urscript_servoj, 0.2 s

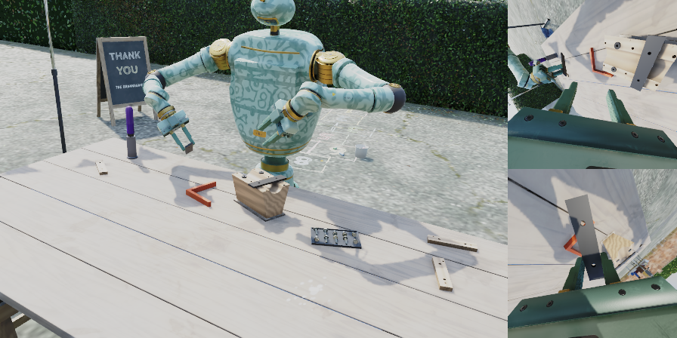R joints 54 56 -60 111 117 -71 12, 432 -147 158, 0 68 -74, -74 50 45, 30. L joints 77 64 -70 111 137 -75 27, 445 183 264, 0 -71 -71, 52 61 -60, 54. Torso joints 324. Base. Camera 1634 830 692, -80 -46 -38, -51 86 4
servoj([0.9470, 0.9733, -1.0489, 1.9315, 2.0338, -1.2320, 0.2081]) # right
rq_move(185) # right
servoj([1.3445, 1.1229, -1.2297, 1.9342, 2.3981, -1.3090, 0.4736]) # left
rq_move(130) # left
set_torso([0.324])
set_base([0.000, 0.000, 0.0000])

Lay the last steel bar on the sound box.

servoj([0.9056, 0.9044, -0.9599, 1.8637, 2.2080, -1.1411, 0.0850]) # right
rq_move(208) # right
servoj([1.2054, 1.0694, -1.1726, 1.8858, 2.5099, -1.1044, 0.1780]) # left
